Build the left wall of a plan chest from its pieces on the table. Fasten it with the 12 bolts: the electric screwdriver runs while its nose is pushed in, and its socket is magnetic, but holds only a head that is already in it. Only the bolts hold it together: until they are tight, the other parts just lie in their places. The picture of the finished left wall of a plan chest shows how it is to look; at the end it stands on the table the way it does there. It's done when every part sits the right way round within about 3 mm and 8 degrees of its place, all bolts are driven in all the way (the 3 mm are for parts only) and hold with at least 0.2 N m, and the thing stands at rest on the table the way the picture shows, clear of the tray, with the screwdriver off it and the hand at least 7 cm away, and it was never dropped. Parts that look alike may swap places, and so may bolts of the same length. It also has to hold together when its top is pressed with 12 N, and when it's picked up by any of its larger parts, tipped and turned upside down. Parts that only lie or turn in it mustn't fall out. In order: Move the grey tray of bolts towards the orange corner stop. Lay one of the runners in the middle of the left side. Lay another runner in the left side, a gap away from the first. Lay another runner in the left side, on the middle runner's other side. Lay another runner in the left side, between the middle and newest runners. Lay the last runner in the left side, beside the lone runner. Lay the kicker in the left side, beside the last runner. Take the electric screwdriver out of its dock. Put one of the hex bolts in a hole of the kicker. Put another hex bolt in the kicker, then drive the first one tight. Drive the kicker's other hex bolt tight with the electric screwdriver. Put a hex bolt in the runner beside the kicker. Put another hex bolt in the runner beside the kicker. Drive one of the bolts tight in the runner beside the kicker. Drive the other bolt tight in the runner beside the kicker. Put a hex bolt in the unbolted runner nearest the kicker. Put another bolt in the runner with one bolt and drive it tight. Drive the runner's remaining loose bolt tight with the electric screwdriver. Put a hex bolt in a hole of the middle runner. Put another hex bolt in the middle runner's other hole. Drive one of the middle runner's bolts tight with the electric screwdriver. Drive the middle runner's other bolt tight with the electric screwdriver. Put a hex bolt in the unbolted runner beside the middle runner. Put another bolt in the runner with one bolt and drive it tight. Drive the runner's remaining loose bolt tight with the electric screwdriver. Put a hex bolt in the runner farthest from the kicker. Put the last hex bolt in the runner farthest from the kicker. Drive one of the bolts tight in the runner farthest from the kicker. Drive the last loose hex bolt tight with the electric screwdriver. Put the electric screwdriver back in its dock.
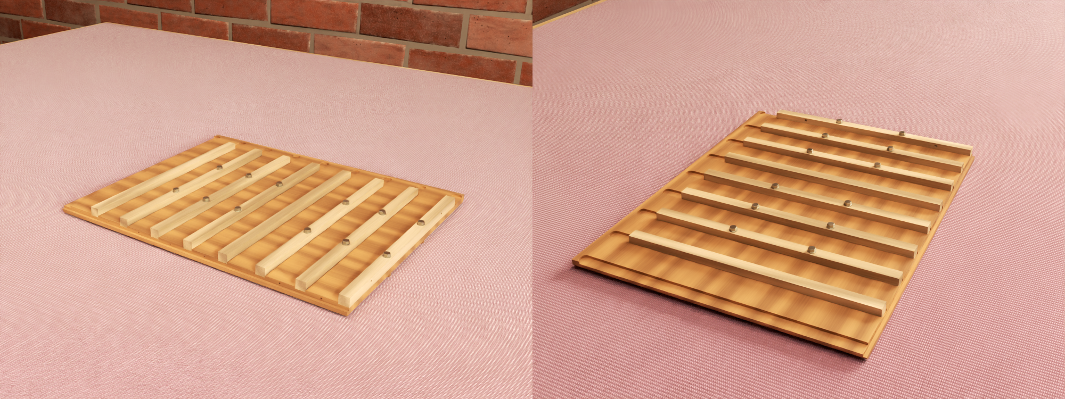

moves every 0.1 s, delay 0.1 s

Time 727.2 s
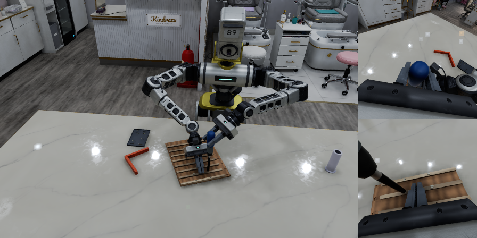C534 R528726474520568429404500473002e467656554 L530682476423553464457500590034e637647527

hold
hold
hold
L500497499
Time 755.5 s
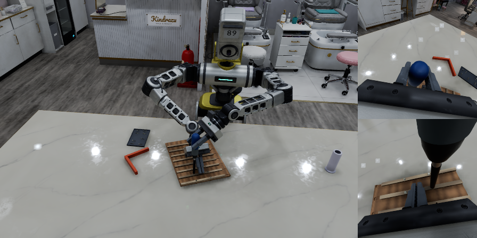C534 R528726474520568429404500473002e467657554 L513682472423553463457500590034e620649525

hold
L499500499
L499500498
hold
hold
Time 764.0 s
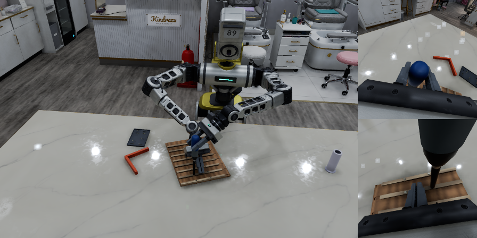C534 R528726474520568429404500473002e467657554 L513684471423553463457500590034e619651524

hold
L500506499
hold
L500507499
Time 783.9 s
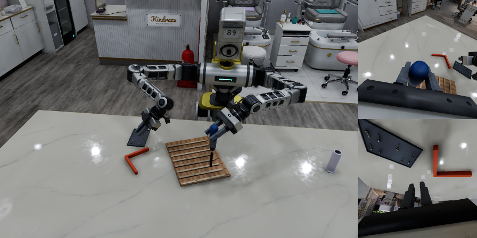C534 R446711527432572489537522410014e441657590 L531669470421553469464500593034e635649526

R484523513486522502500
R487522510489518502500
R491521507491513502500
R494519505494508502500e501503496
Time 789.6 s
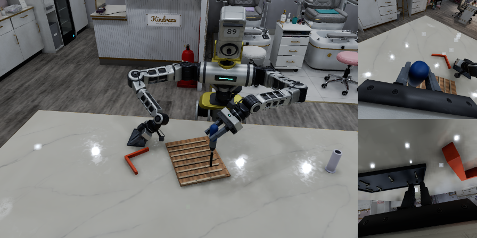C534 R439729533427568500501500400014e442663588 L531669470421553469464500593034e635648526

R500501504
hold
R500501501
R500503500
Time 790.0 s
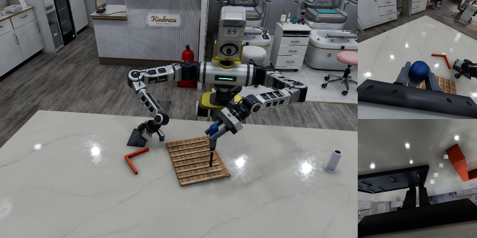C534 R439730534427568500501501400009e442663589 L531669470421553469464500593034e635648526

hold
R500502500500500499491
hold
hold
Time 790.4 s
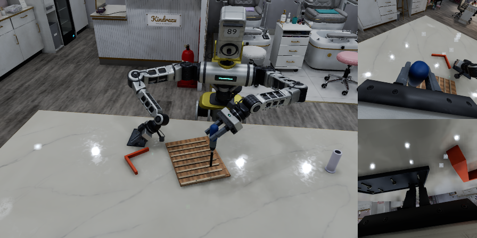C534 R439730534427568499501500400006e442663589 L531669470421553469464500593034e635648526

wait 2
R500500501
R500498500
R501492499499500499500
R504486497498501499500
R511483493497501496500
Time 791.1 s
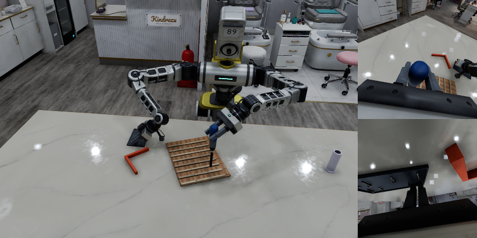C534 R439728534427569499501499400006e441663590 L531669470421553469464500593034e635648526

R518483489495502492500
R527487484492503487500
R535492479489504483500
R541497475488505480500
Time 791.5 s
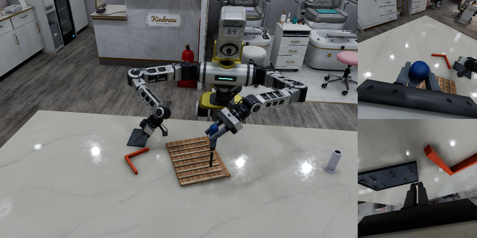C534 R449721528438579494496490401006e442661588 L531669470421553469464500593034e635648526

R544500472487507478500e505497488
R545501469488507476500
R546500468489507476500
R546499468490508475500
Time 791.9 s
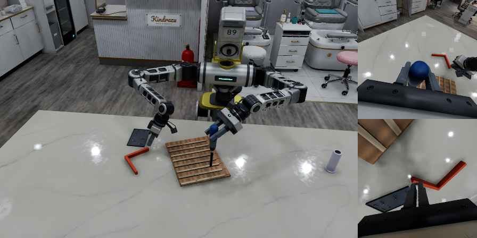C534 R468721515467593484480476405006e445661581 L531669470421553469464500593034e635649526

R546499468490508475500
R546499468492508474500e507504486
R547498469493508474500
R547497469494508474500
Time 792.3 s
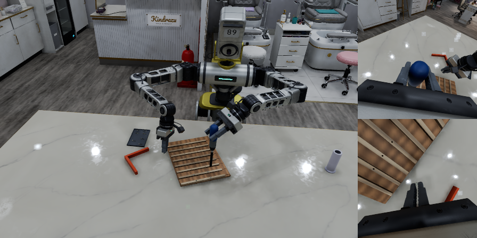C534 R489720501501597474459476412006e448663575 L531669470421553469464500593034e635648526

R546498470496508474500
R541499472497507475500
R536502475498506478500
R527505480499504483500
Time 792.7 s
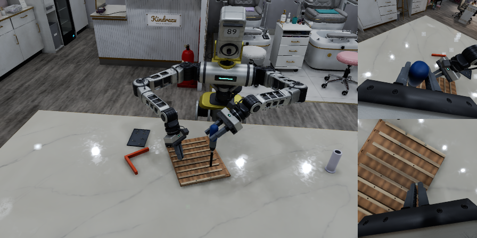C534 R508720489533589467443491418006e453669568 L531669470421553469464500593034e635648526

R520508485499503488500
R511509491499502492500
R504508497
R501505500500500499500
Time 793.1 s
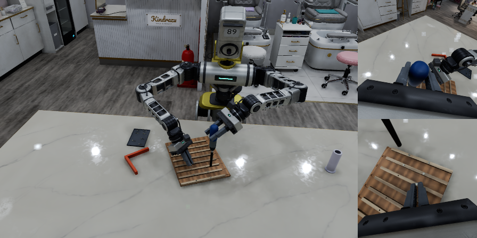C534 R516723483546582465439500421006e456673566 L531669470421553469464500593034e635648526

R500503501
R499502501
hold
hold
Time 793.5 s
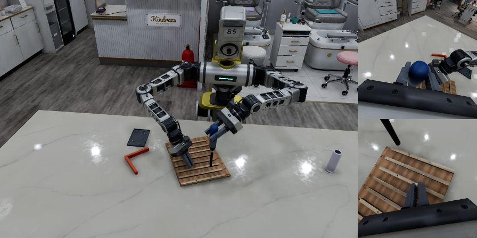C534 R516724483546582465439500421006e456674566 L531669470421553469464500593034e635648526

R500500500
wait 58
R500501500
R500502500
R500502500
R500502499
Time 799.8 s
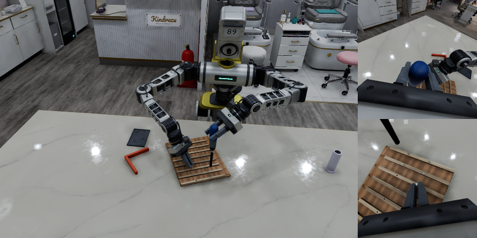C534 R516725483546582465439501421006e456674566 L531669470421553469464500593034e635648526

hold
R500501500
R500501501
hold
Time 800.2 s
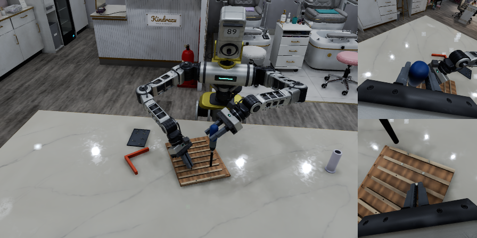C534 R516725483546582465439500421006e456674566 L531669470421553469464500593034e635648526

R500502501
hold
R499502501
hold
hold
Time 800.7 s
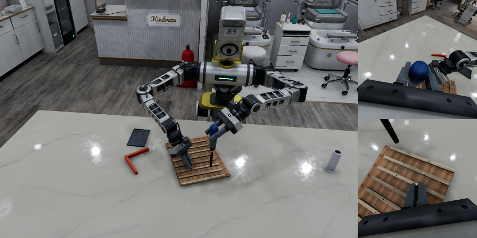C534 R515725483546581465439500421006e456674566 L531669470421553469464500593034e635648526

R500502501
hold
hold
hold
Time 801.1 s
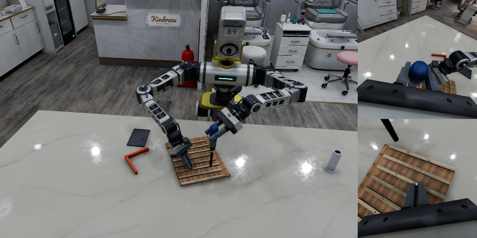C534 R515726484546582465439500421006e456674566 L531669470421553469464500593034e635648526

hold
hold
hold
hold
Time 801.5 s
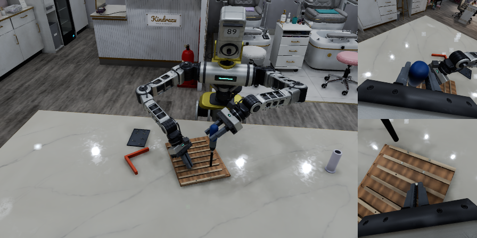C534 R515726484546582465439500421006e456674566 L531669470421553469464500593034e635648526

hold
hold
hold
hold
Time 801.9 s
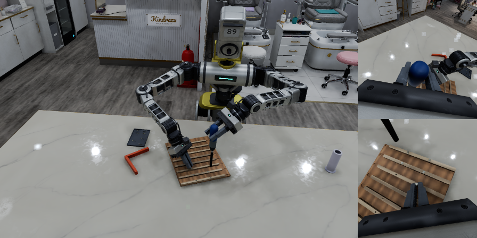C534 R515726484546582465439500421006e456674566 L531669470421553469464500593034e635648526

hold
hold
hold
hold
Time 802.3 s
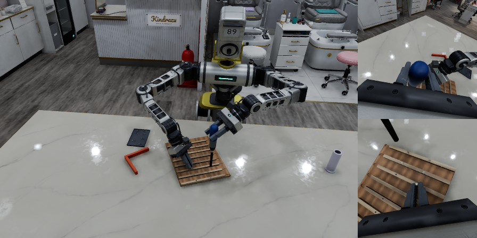C534 R515726484546582465439500421006e456674566 L531669470421553469464500593034e635648526

hold
hold
hold
hold
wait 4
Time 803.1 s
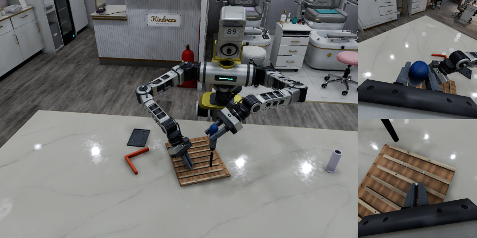C534 R515726484546582465439500421006e456674566 L531669470421553469464500593034e635648526

hold
hold
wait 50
R500500499
hold
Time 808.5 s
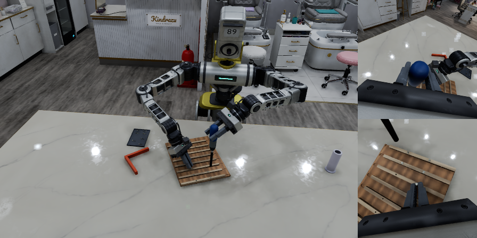C534 R515726484546582465439500421006e456674566 L531669470421553469464500593034e635648526

hold
R500500500500500500514
R500500500500500500508
hold
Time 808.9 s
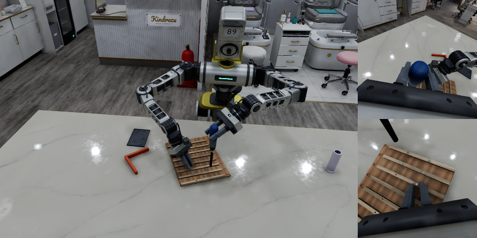C534 R515726483546582465439501421014e456675566 L531669470421553469464500593034e635648526

hold
hold
hold
hold
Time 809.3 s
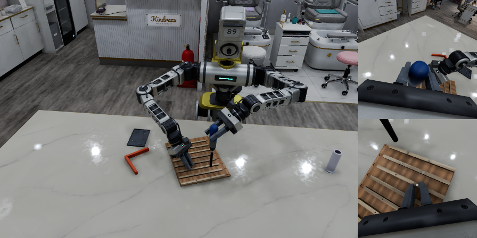C534 R515726483546582465439501421014e456675566 L531669470421553469464500593034e635648526

R500498500
R499495500
R498489502
R496484504500500501500
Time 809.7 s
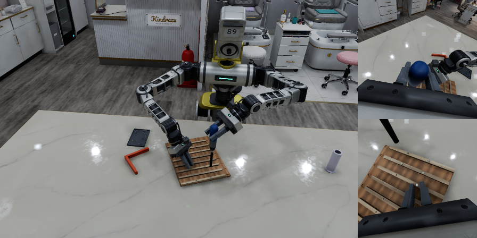C534 R515724484546582465439501421014e455674566 L531669470421553469464500593034e635648526

R494478509500499504500
R491472515501499506500
R489467522501498509500e490476510
R487464526502497513500
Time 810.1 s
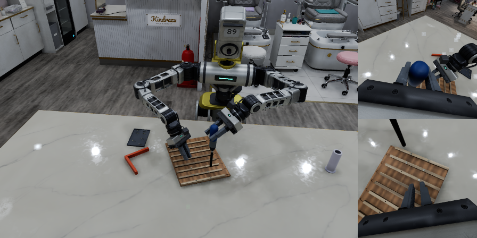C534 R512714488541585466440497420014e453669568 L531669470421553469464500593034e635648526

R485465530503497515500
R484468533503496516500
R482471535504495517500
R480473536505495519500
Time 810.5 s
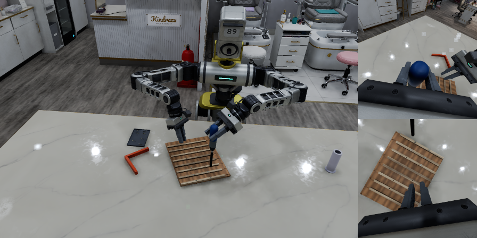C534 R504697504519594471448485416014e448656575 L531669470421553469464500593034e635648526

R477477539505495520500
R474482543506494520500
R471489544508494520500
R469495542509494521500
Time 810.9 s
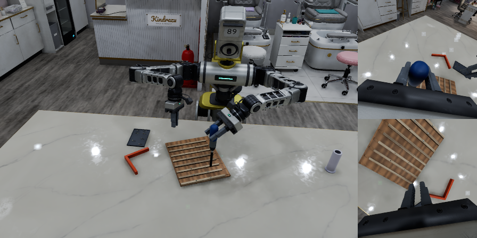C534 R493689522492598480460478411014e446651581 L531669470421553469464500593034e635648526

R467504540509494521500
R466513538510494520500
R466519536510495519500e492504518
R466522535510495518500
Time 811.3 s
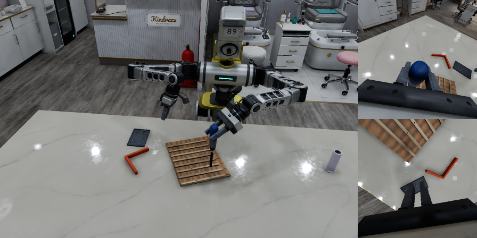C534 R478694538464593490474480405014e442652589 L531669470421553469464500593034e635648526

R467525532510495517500
R469529528510496516500
R470532526510497514500
R470534526509497513500
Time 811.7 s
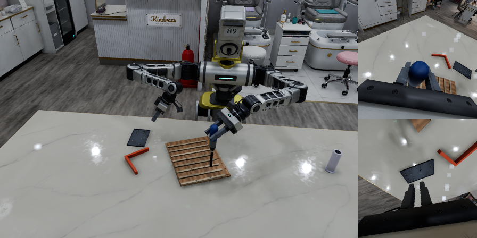C534 R464706551444583500484489402014e439657597 L531669470421553469464500593034e636648526

R474534523508497512500
R480532517507498510500
R485527511506498507500
R488523508504499505500
